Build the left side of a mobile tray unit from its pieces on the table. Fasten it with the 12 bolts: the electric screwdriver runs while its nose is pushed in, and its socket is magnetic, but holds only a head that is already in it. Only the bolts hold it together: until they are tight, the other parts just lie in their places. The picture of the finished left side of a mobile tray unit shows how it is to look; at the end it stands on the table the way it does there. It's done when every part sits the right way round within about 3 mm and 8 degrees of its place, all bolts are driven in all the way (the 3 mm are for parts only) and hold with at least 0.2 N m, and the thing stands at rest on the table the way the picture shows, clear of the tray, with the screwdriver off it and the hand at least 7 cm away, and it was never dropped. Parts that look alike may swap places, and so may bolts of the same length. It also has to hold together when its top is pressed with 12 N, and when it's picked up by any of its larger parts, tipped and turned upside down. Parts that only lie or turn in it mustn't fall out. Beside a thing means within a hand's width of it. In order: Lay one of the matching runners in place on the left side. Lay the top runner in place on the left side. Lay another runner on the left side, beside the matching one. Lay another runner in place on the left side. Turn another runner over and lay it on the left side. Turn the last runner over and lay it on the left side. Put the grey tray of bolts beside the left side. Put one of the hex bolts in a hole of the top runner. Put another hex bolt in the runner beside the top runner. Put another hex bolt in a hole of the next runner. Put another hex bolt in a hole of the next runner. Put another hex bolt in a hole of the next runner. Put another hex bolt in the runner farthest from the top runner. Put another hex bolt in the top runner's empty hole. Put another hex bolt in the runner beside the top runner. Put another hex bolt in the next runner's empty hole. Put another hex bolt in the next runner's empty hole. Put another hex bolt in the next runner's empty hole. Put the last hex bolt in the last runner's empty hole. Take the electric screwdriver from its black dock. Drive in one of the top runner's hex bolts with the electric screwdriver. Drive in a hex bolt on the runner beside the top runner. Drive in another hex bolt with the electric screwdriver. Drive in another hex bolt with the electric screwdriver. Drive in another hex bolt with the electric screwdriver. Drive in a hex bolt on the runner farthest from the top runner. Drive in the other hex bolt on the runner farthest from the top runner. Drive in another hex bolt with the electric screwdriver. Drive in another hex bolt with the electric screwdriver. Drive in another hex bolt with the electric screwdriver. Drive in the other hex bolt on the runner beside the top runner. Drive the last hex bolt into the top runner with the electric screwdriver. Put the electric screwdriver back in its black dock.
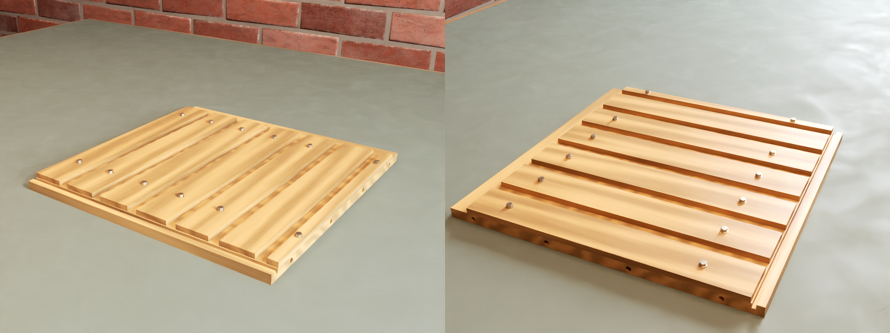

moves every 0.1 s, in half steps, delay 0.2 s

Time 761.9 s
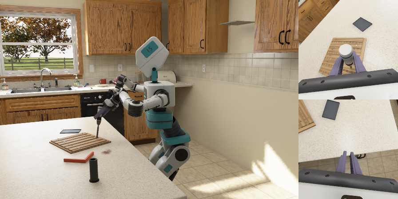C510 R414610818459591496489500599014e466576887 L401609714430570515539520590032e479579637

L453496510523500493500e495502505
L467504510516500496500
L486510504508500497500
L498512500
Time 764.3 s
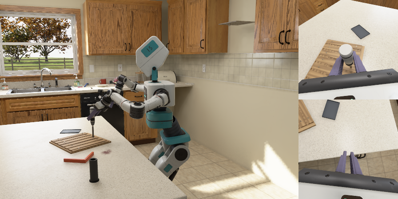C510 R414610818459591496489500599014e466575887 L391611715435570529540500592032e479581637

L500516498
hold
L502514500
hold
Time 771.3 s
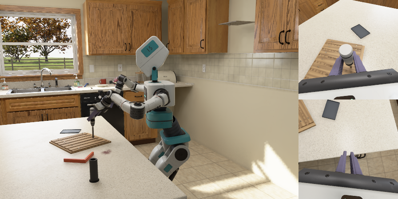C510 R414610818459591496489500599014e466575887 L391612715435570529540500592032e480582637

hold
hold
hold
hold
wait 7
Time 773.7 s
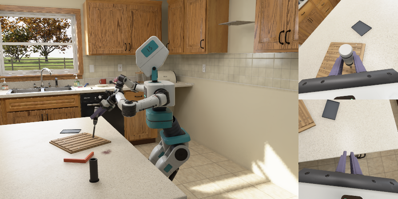C510 R414610818459591496489500599014e466575887 L396613726426567507538533587032e465580649

L489474479517500492500
L477472478529500489500
L459478491533500488500e522496479
L448488504531500488500
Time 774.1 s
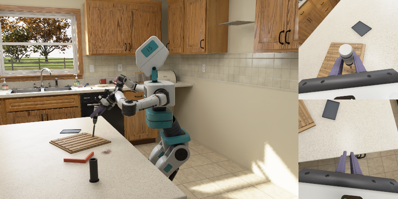C510 R414610818459591496489500599014e466575887 L393609723430570515539521590032e469579645

L451496510525500491500
L465504510517500494500
L485508506
L498510502
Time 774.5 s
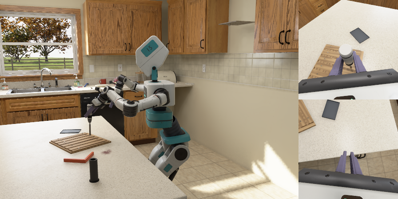C510 R414610818459591496489500599014e466575887 L383608724436571528540500592032e468580646

L504508500
L504504500
L504506502
L502506502
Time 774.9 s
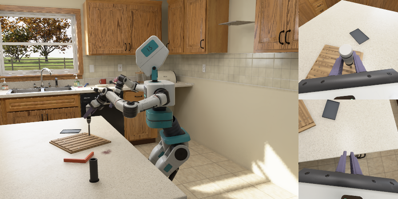C510 R414610818459591496489500599014e466575887 L383609724435570529540500592032e469581646

L498506502
L494504501
L496504496
L499504494
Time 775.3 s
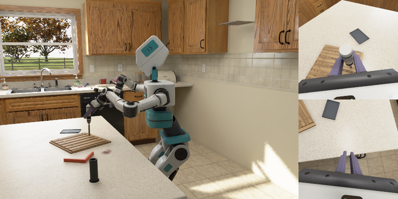C510 R414610818459591496489500599014e466575887 L382609724435571529540500592032e468581646

L502504496
L502504500
L502508502
L502512500
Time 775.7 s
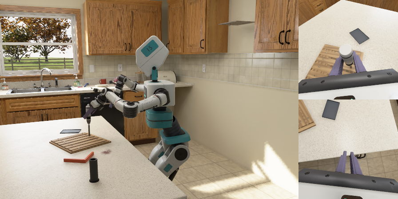C510 R414610818459591496489500599014e466575887 L382610724435570529540499592032e469582646

L502512500
L500512498500500498500
hold
hold
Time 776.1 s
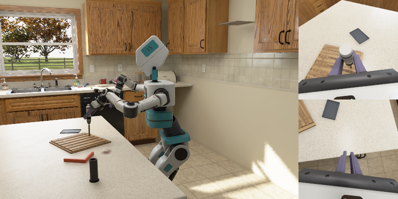C510 R414610818459591496489500599014e466575887 L383610724435570529540499592032e469582645

L502510500
hold
hold
L500512500
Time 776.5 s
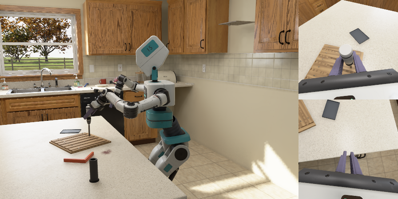C510 R414610818459591496489500599014e466575887 L383611724435570529540499592032e469582645

L500516500
hold
hold
hold
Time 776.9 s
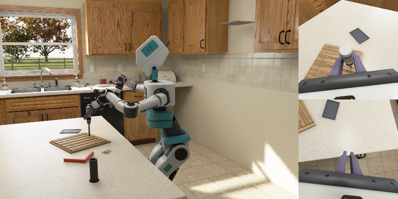C510 R414610818459591496489500599014e466575887 L383611724435570529540499592032e469582645

L502514500
hold
hold
hold
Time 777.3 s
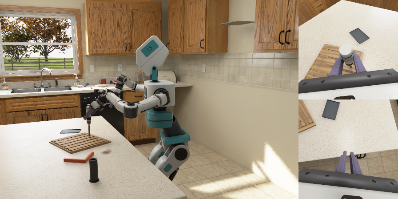C510 R414610818459591496489500599014e466575887 L383611724435570529540500592032e469582645

hold
hold
hold
hold
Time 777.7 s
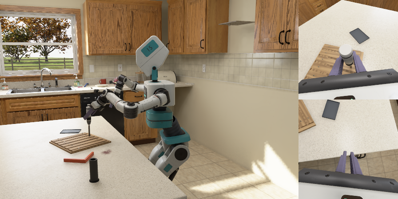C510 R414610818459591496489500599014e466575887 L383611724435570529540500592032e469583645

hold
hold
L502514500
hold
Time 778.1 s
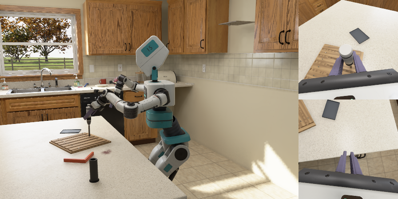C510 R414610818459591496489500599014e466575887 L383611724435570529540499592032e469583645

hold
hold
hold
hold
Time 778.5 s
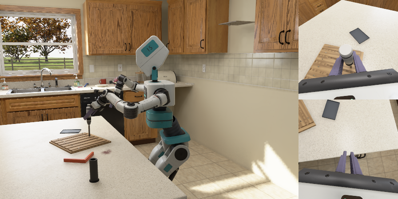C510 R414610818459591496489500599014e466575887 L383612724435570529540500592032e469583645

hold
hold
hold
hold
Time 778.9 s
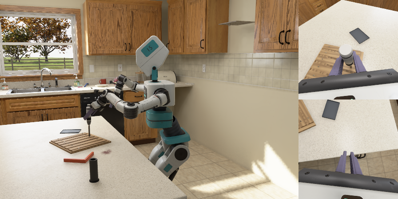C510 R414610818459591496489500599014e466575887 L383612724435570529540500592032e469583645

L500514500
hold
L502512500
hold
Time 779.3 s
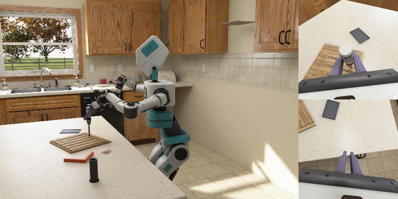C510 R414610818459591496489500599014e466575887 L383612724435570529540500592032e469583645

hold
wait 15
L500510500
L500506500
L503502506494500501500
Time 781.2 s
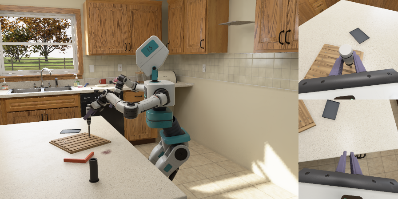C510 R414610818459591496489500599014e466575887 L383612724435570529540499592032e469583645

L506500513486500504500
L509502523479500507500
L514506533471500509500
L516508536467500512500
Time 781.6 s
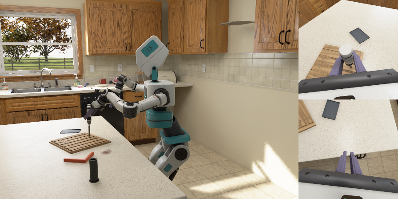C510 R414610818459591496489500599014e466575887 L383611726433570524540506591032e466581649

L516510534469500512500
L511506525477502509500
L505496511488502503500
L497486494504500498500
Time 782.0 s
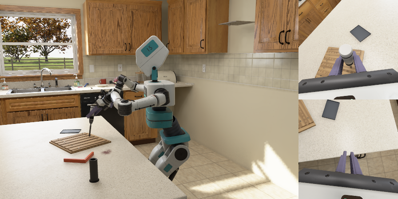C510 R414610818459591496489500599014e466575887 L387612734426567508538531587032e458580658

L489476479519500492500
L474472481529500489500
L457478493533500486500e514498482
Re498502500 L448486504529500489500
